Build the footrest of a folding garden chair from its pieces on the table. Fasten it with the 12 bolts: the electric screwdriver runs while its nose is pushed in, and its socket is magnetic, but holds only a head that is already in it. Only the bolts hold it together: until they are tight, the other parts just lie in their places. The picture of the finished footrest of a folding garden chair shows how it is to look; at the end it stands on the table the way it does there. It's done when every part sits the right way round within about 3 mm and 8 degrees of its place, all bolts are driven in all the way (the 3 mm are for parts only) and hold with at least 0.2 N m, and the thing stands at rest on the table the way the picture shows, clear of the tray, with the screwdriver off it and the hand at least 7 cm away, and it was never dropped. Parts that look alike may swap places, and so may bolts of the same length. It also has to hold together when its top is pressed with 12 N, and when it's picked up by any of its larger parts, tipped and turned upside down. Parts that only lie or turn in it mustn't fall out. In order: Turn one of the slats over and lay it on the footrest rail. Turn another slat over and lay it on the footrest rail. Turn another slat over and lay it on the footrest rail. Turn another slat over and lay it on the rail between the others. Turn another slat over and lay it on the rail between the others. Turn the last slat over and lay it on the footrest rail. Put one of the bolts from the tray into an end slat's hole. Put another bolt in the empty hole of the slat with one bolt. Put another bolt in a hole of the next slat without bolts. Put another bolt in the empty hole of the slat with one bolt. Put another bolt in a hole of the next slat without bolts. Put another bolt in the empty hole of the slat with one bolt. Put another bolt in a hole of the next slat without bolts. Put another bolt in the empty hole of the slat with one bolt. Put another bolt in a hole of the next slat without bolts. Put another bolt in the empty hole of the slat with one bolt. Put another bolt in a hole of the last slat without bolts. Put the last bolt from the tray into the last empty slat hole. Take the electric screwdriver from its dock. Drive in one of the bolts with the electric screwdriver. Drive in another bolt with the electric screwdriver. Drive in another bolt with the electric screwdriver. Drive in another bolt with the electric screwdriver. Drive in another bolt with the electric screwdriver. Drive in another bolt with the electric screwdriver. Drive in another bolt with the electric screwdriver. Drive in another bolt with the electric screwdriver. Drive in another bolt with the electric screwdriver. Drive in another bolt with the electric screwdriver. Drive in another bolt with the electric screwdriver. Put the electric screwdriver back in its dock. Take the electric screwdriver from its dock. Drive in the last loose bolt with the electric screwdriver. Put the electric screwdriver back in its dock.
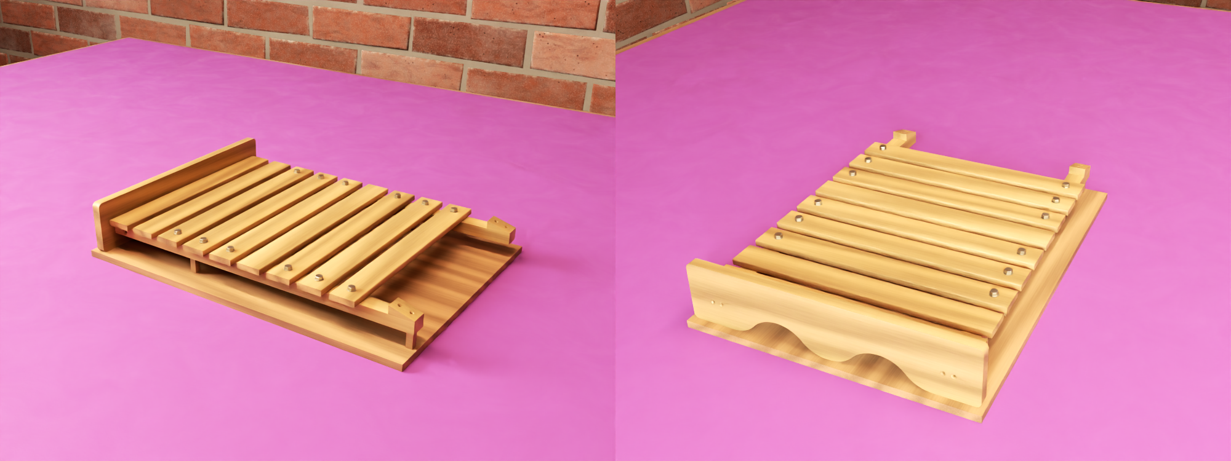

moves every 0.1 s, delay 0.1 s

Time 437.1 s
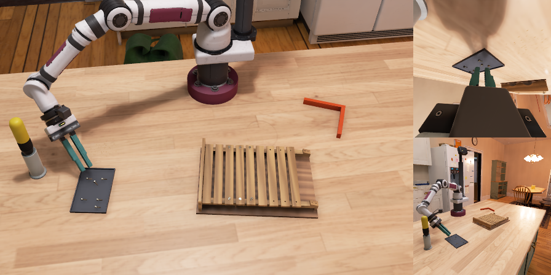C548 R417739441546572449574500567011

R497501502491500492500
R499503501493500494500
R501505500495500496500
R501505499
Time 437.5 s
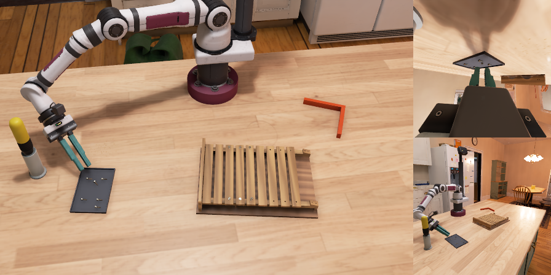C548 R417740441553561441574501567011

R501505498499500499500
hold
hold
hold
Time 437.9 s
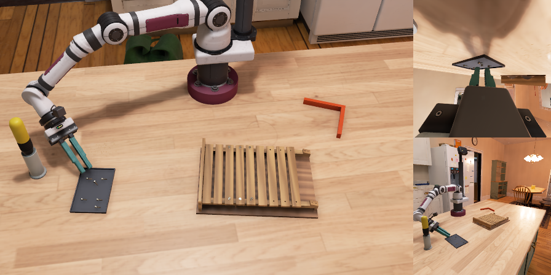C548 R417742441554559440574501567011

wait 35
R501501499
R504501496
R507502492500501500500
R511504488
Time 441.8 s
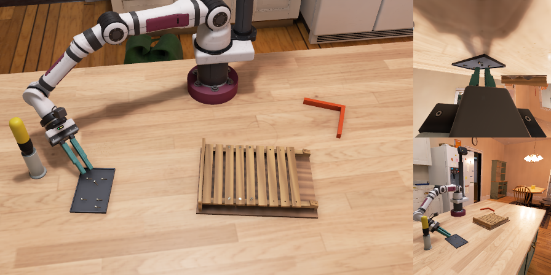C548 R418742440554559440574501567011

R512506486500501500500
R510507489
R507507493
R503506496
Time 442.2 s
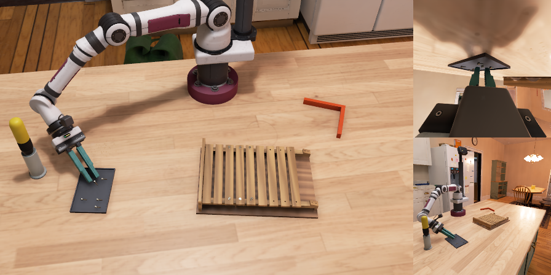C548 R423745435553559439575501566011

R501504499500500500497
R500502500
hold
R500501500500501500497
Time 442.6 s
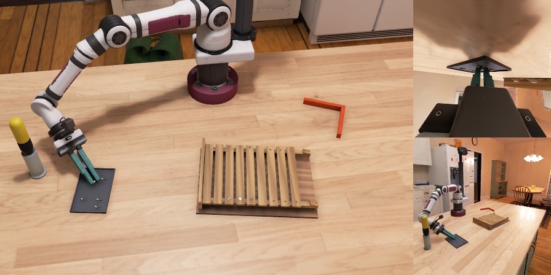C548 R423746434553559439575501566007

hold
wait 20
R500500500
R500496500
R501491500
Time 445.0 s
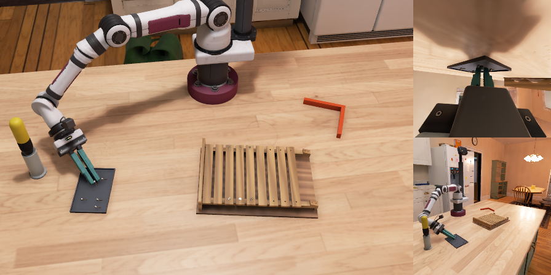C548 R423746434553559439575501566006

R504484499501499501500
R509478498501498503500
R518478497502497504500
R527481496503496506500
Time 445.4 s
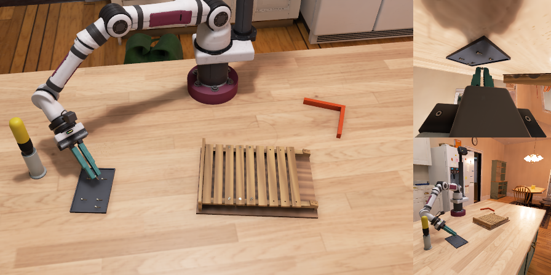C548 R426738433552561440575502567006

R535486495505495509500
R541490494506493512500
R544493494507492514500
R546495494508491515500
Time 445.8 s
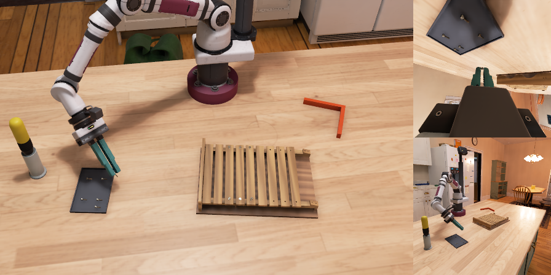C548 R442733431545573449568508573006

R546496494508491514500
R547497493508491514500
R547497493508492515500
R546496493507492515500
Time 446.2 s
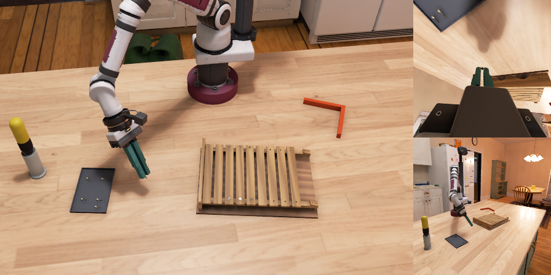C548 R462731428532587463556513582006

R546495493507491514500
R545495493507492514500
R545495494507492514500
R545495493508492514500
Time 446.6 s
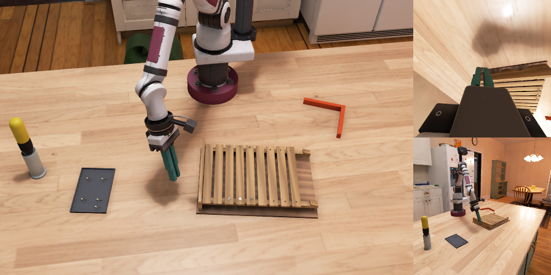C548 R481730425515596476543515589006

R545496492508492514500
R544498493507492514500
R543497493507493514500
R544496493507493514500
